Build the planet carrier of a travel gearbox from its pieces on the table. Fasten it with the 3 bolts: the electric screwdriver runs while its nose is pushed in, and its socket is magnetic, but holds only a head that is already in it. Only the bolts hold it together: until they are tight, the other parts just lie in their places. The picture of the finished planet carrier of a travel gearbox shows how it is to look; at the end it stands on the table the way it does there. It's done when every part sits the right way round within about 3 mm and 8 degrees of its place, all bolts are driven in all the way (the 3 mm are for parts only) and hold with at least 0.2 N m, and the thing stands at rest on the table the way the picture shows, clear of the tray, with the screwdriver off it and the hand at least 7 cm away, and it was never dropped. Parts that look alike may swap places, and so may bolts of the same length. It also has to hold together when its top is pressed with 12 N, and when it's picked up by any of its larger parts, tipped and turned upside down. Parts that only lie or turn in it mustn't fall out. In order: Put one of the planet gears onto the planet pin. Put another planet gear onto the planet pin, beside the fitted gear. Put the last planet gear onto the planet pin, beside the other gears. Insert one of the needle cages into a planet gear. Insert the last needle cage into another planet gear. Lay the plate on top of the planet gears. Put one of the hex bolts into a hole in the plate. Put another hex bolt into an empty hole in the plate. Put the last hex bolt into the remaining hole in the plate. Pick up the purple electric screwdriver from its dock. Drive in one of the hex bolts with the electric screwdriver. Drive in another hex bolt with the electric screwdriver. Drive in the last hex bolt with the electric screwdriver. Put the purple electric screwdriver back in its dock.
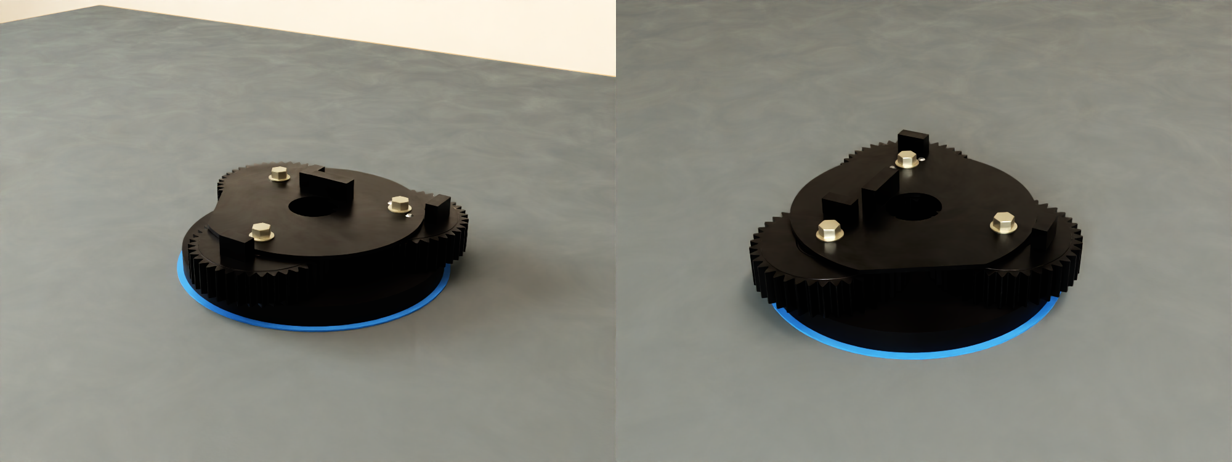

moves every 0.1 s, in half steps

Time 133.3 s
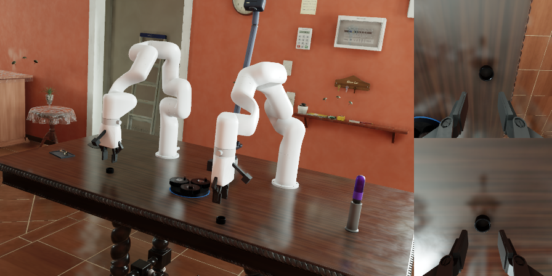C513 R401643726500600500413500549048e448521797 L522638616500600501453501412048e559539708

L510526482
L500522497
L500514500
L501504498499500502500
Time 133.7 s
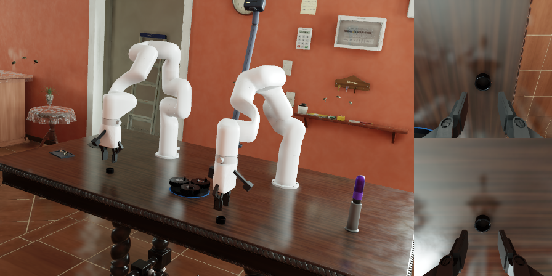C513 R401643726500600500413500549048e448521797 L523643614500600501452501412048e558541705

hold
hold
hold
hold
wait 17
